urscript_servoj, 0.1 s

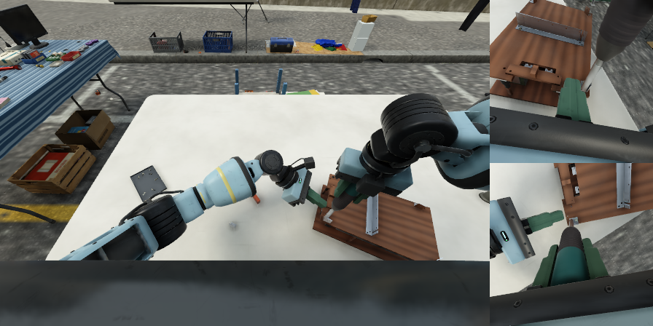R joints 104 60 -82 133 -90 95 -83, 355 -244 236, 1 -1 -100, -41 -91 1, 32. L joints 67 -6 -66 65 95 -61 111, 390 -232 117, -37 -80 -47, -91 41 0, 0. Torso joints 459. Base. Camera 156 0 609, 62 0 -78, 0 -100 0
servoj([1.8158, 1.0520, -1.4267, 2.3276, -1.5758, 1.6510, -1.4479]) # right
rq_move(180) # right
servoj([1.1720, -0.1005, -1.1447, 1.1392, 1.6603, -1.0595, 1.9427]) # left
rq_move(255) # left
set_torso([0.459])
set_base([0.000, 0.000, 0.0000])

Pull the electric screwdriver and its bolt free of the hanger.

servoj([1.8175, 1.0514, -1.4252, 2.3287, -1.5741, 1.6516, -1.4464]) # right
rq_move(254) # right
servoj([1.1612, -0.1732, -1.1629, 1.0862, 1.6265, -1.0221, 1.9502]) # left
